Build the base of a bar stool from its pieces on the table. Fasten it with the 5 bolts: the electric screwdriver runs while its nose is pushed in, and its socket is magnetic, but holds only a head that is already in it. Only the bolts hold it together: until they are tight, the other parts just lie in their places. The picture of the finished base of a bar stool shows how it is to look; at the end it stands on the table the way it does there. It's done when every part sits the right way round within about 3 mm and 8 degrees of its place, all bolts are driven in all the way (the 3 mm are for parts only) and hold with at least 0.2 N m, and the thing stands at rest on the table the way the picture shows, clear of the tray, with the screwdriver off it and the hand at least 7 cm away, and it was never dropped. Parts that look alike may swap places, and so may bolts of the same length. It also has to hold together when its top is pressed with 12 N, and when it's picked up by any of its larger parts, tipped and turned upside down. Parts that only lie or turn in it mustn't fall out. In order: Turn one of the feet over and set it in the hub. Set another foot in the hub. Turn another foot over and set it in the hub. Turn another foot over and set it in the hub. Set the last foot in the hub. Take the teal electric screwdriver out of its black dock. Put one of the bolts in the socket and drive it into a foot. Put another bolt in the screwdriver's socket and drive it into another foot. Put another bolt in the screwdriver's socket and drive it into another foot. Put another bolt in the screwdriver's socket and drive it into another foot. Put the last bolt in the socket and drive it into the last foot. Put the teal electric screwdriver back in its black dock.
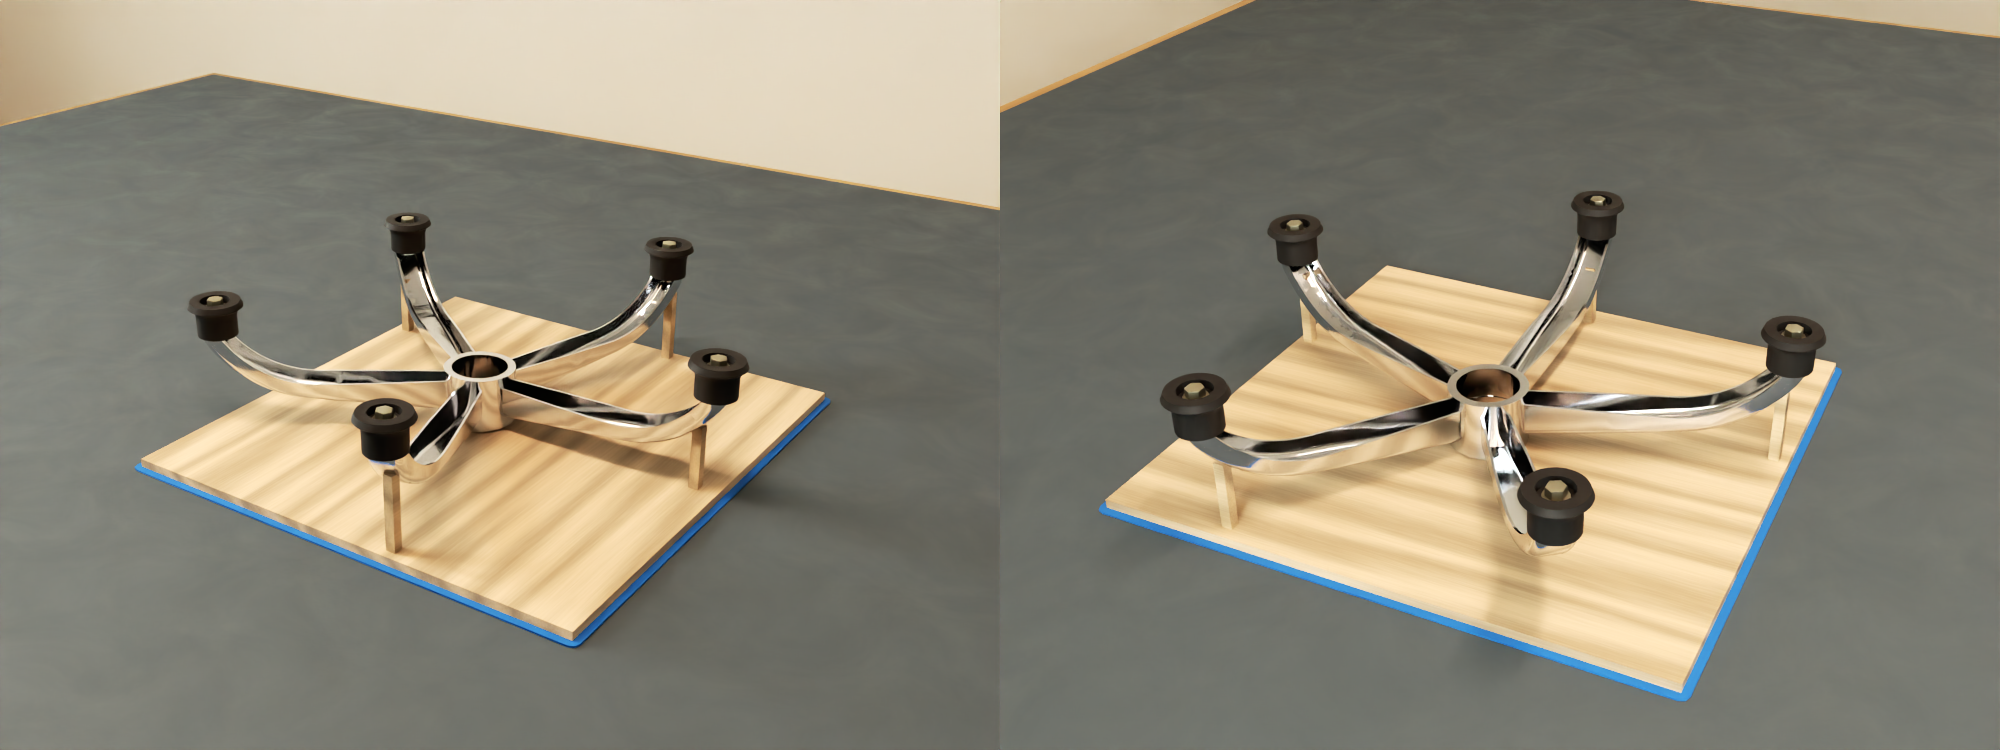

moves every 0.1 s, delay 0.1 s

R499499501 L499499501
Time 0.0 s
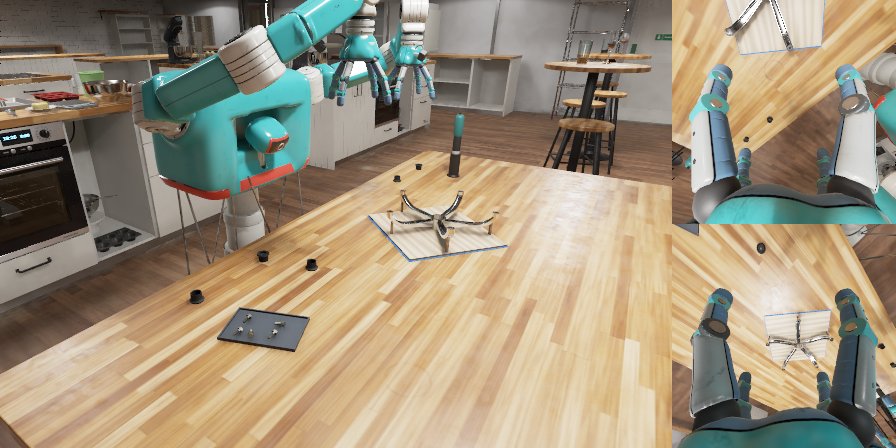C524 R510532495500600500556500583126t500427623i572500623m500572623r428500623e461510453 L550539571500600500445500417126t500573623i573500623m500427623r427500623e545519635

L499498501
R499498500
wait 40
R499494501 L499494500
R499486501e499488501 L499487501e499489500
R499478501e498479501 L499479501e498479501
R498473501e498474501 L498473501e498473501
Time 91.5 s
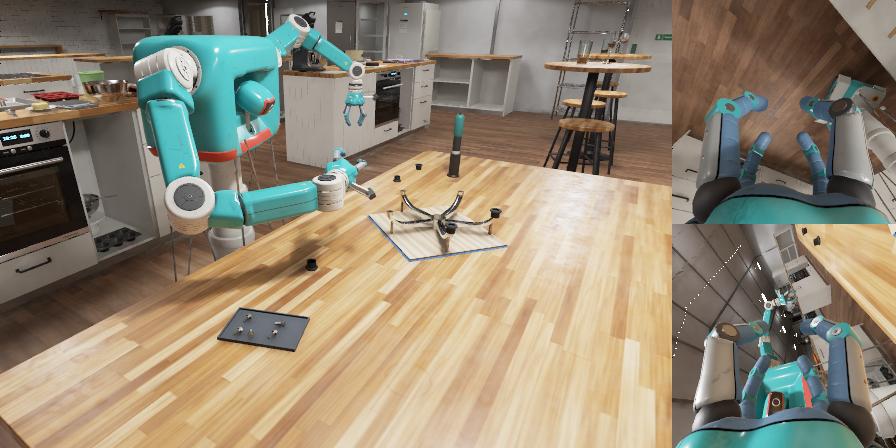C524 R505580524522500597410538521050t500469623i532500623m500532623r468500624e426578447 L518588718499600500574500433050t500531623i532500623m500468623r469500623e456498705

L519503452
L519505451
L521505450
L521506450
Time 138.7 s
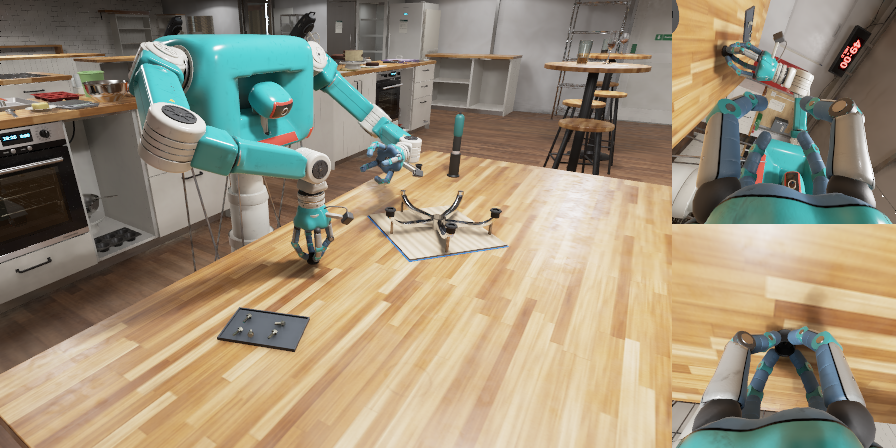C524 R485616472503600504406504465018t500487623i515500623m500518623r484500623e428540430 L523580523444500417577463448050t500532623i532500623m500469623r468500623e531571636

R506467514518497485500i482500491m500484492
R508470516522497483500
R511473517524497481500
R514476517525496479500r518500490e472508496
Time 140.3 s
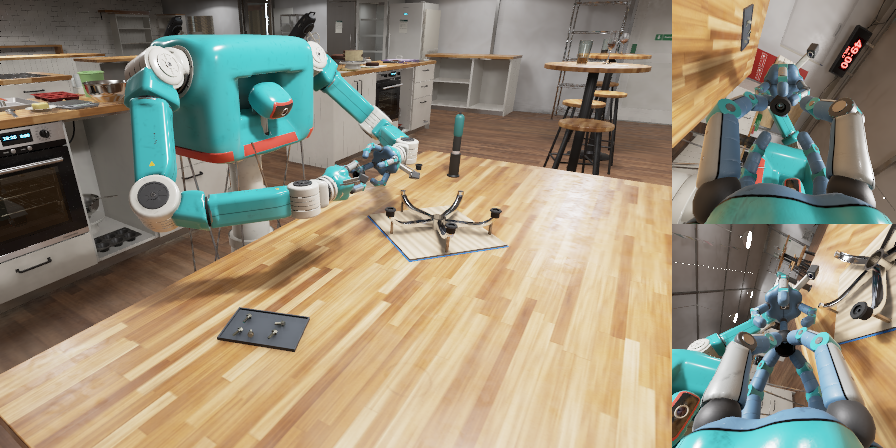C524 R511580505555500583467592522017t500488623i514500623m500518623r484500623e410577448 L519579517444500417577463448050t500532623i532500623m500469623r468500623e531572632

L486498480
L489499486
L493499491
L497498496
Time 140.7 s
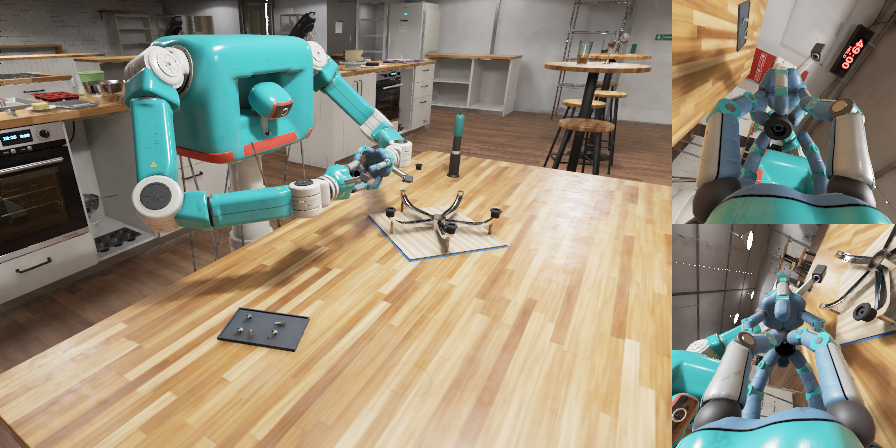C524 R511580506555500583467592522017t500488623i514500623m500518623r484500623e411577448 L513579509444500417577463448050t500532623i532500623m500469623r468500623e532574625

R500498501
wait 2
Ri483501491r518501491
Ri483501491
Ri483501491
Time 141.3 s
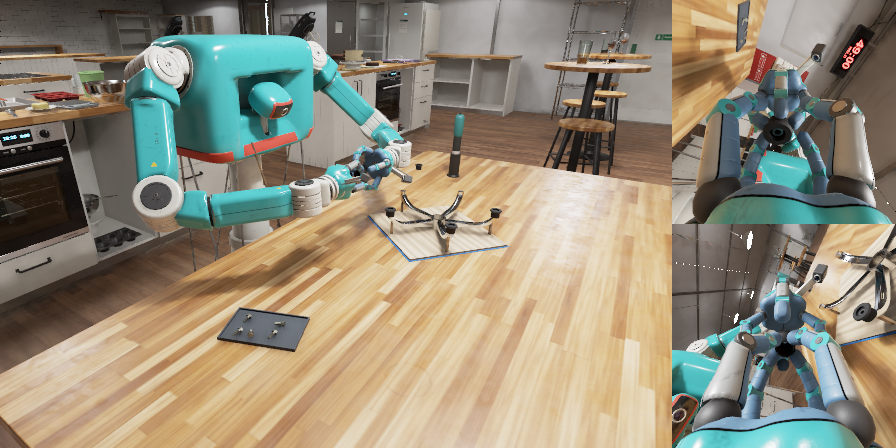C524 R511580506555500583467592522017t500488623i514500623m500518623r484500623e411577448 L513579508444500417577463448050t500532623i532500623m500469623r468500623e532574624

Ri483501491m499483491r518501490
Ri483501491r518501490
Ri483501491r518501490
Ri483501491r518501490
Ri483501491r518501490
Ri483501491r518501490
Ri483501491r518501490
Ri483501491r518501490
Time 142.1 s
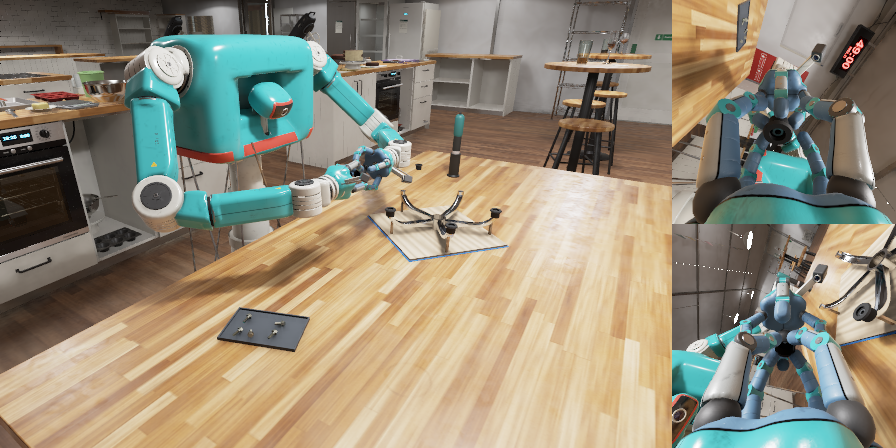C524 R511580506555500583467592522017t500488623i514500623m500518622r484500623e411577448 L513579508444500417577463448050t500532623i532500623m500469623r468500623e532574624

Ri483501491r518501490
Ri483501491r518501490
Ri483501491m499484491r518501490
Ri483501491m499484491r518501490
Rt500510495i483501492m499484492r518501491
Ri483501492m499484492r518501491
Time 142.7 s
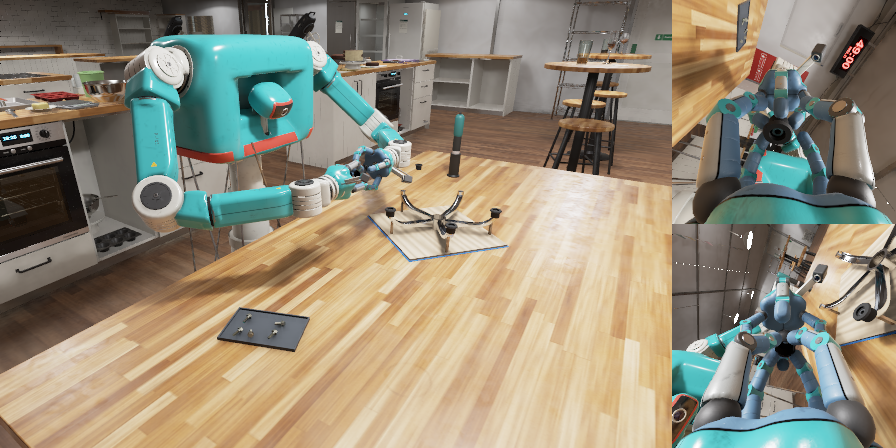C524 R511580506555500583467592522017t500488623i514500623m500518622r484500623e411577448 L513579508444500417577463448050t500532623i532500623m500469623r468500623e532574624

Ri483501491m499484492r518501491
Ri483501491m499484492r518501491
Ri483501491m499484492r518501491
Ri483501491m499484492r518501490
Ri483501491m499484492r518501490
Ri483501491m499484492r518501490
Ri483501491m499484492r518501491
Ri483501491m499484492r518501491
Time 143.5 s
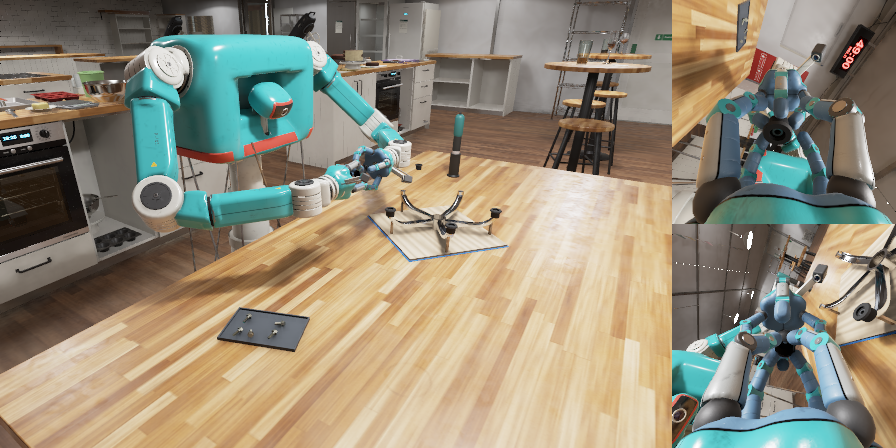C524 R511580506555500583467592522017t500488623i514500624m500518622r484500623e411577448 L513579508444500417577463448050t500532623i532500623m500469623r468500623e532574624

Ri483502491m499484492r518501491
Ri483502491m499484492r518502490
Ri483502491m499484492r518502490
Ri483502491m499484492r518502490
Ri483502491m499484492r518502490
Ri483502491m499484492r518502490
Ri483502490m499484492r518502490
Ri483502490m499484492r518502490
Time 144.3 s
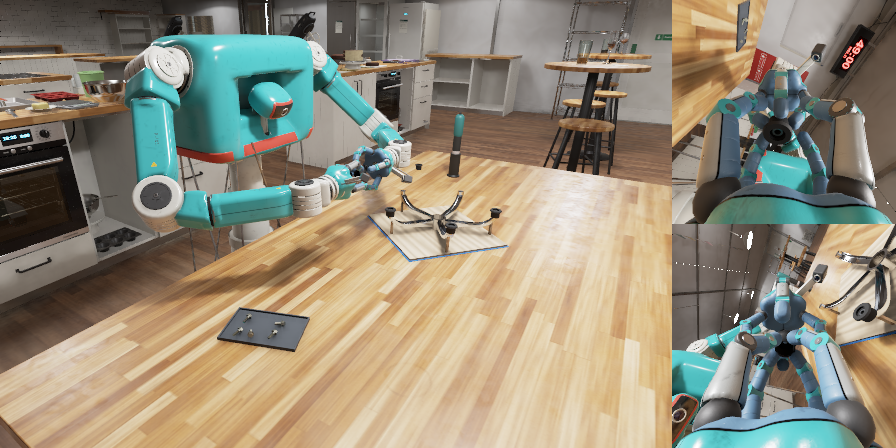C524 R511580506555500583467592522017t500488623i514500624m500518622r484500623e411577448 L513579508444500417577463448050t500532623i532500623m500469623r468500623e532574624

Ri483502491m499484492r518502491
Ri483502491m499484492r518502490
Ri483502491m499484492r518502490
Ri483502491m499484492r518502490
Ri483502491m499484492r518502490
Ri483502491m499484492r518502490
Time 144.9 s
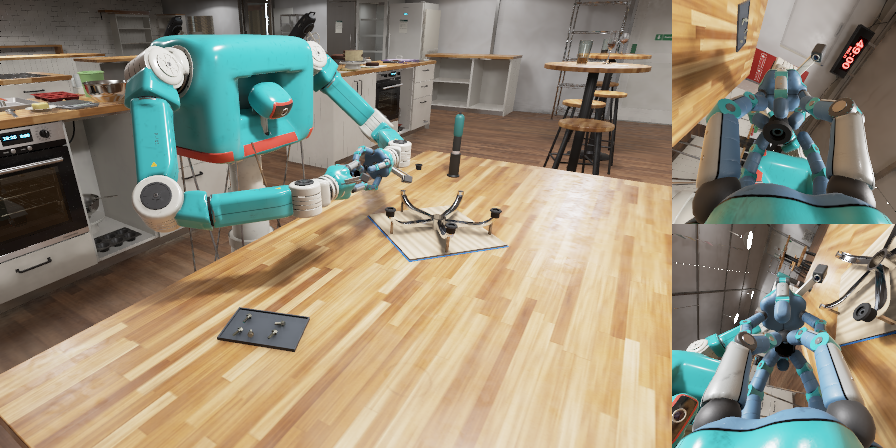C524 R511580506555500583467592522017t500488623i514500623m500518622r484500623e411577448 L513579508444500417577463448050t500532623i532500623m500469623r468500623e532574624

Ri483502491m499484492r518502490
Ri483502491m499484492r518502490
Ri483502491m499484492r518502490
Ri483502491m499484492r518502490
Ri483502491m499484492r518502490
Ri483502491m498484492r518502490
Ri483502491m498484492r518502490
Ri483502491m498484492r518502490
Ri483502491m498484492r518502490
Ri483502491m498484492r518502490
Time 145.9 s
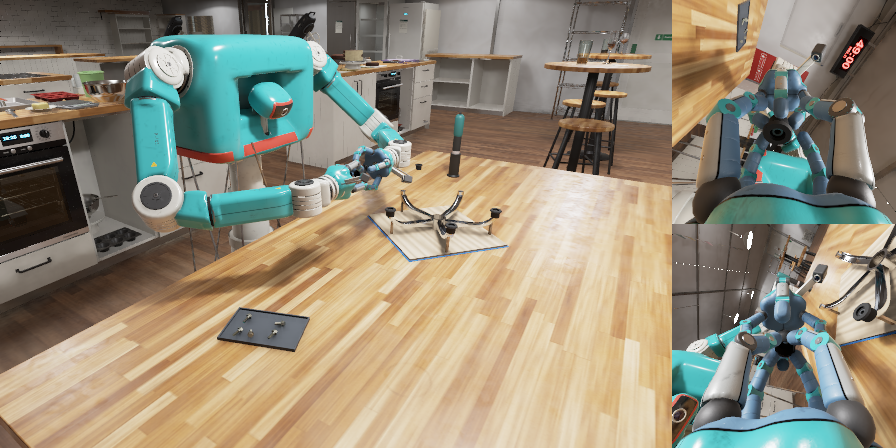C524 R511580506555500583467592522017t500488623i514500623m500518622r484500623e411577448 L513579508444500417577463448050t500532623i532500623m500469623r468500623e532574624

Ri484502491m498484492r518502490
Ri484502491m498484492r518502490
Ri484502491m498484492r518502490
Ri483502491m498484492r518502490
Ri483502491m498484492r518502490
Ri484502491m498484492r518502490
Ri484502491m498484492r518502490
Ri484502491m498484492r518502490
Ri484502492m498484492r518502490
Ri484502492m498484492r518502490
Ri484502492m498484492r518502490
Ri483502491m498484492r518502490
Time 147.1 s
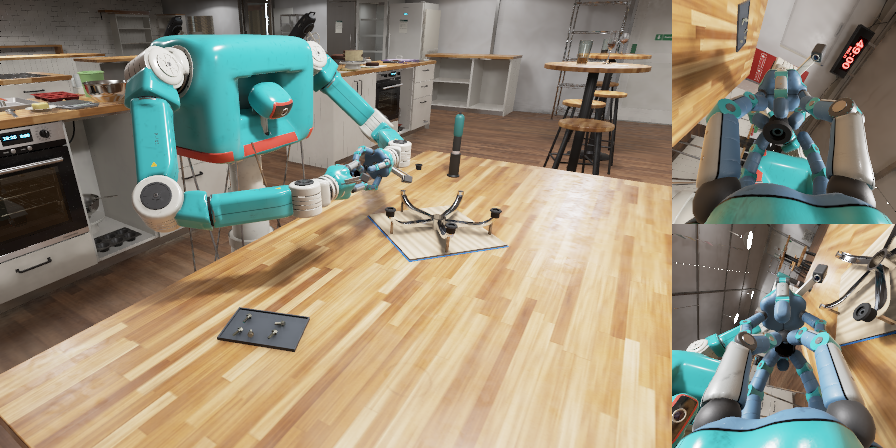C524 R511580506555500583467592522017t500488623i514500624m500518622r484500623e411577448 L513579508444500417577463448050t500532623i532500623m500469623r468500623e532574624

Ri483502491m498484492r518502490
Ri483502491m498484492r518502490
Ri483502491m498484492r518502490
Ri484502491m498484492r518502490
Ri484502491m498484492r518502490
Ri484502491m498484492r518502490
Ri484503492m498484492r518502490
Ri484503492m498484492r518502490
Ri484503492m498484492r518502490
Ri484503492m498484492r518502490
Ri484503492m498484492r518503490
Ri484503492m498484492r518503490
Ri484503492m498484492r518503490
Ri484503492m498484492r518503490
Ri484503492m498484492r518503490
Ri484503492m498484492r518503490
Ri484503492m498484492r518503490
